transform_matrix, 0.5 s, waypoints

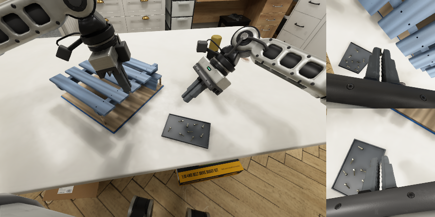R 446 2 85, -30 59 -75, 90 45 0, 6. L 400 177 141, 5 -21 -98, 97 26 -1, 5. Base. Head 11 49. Camera 117 15 397, 65 13 -75, 19 -98 0
right matrix: -0.333 0.895 -0.295 0.446 0.672 0.445 0.592 0.002 0.661 -0.001 -0.750 0.085; gripper: 0.006
left matrix: -0.256 0.965 0.051 0.400 0.942 0.261 -0.213 0.177 -0.219 -0.007 -0.976 0.141; gripper: 0.005
base: 0.000 0.000 0.000
head: 0.193 0.854

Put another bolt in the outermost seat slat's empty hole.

right matrix: -0.562 0.796 -0.226 0.420 0.734 0.606 0.306 -0.021 0.381 0.006 -0.925 0.075; gripper: 0.008
left matrix: -0.256 0.966 0.045 0.347 0.942 0.260 -0.211 0.259 -0.216 -0.011 -0.976 0.134; gripper: 0.000
